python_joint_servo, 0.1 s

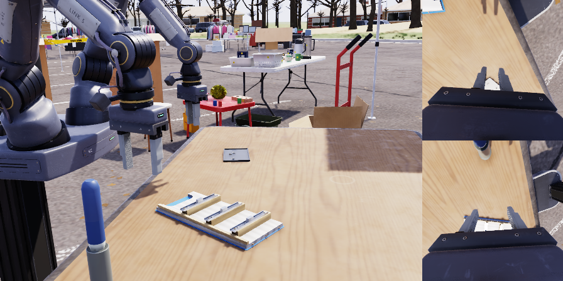R joints 5 28 -19 92 -11 53 -87, 465 -384 969, 0 0 -100, -95 32 0, 64. L joints -36 37 -37 112 3 39 52, 422 169 932, 0 0 -100, -76 65 0, 26. Torso joints 553. Base. Camera 775 -1106 1231, -22 94 -27, 98 22 -4
right.servo_j([0.094, 0.495, -0.337, 1.609, -0.199, 0.930, -1.519])
right.gripper.move(0.064)
left.servo_j([-0.636, 0.649, -0.653, 1.951, 0.047, 0.677, 0.914])
left.gripper.move(0.026)
torso.move(0.553)
base.move(0.000, 0.000, 0.000)

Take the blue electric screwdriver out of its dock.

right.servo_j([0.180, 0.461, -0.330, 1.538, -0.200, 1.007, -1.660])
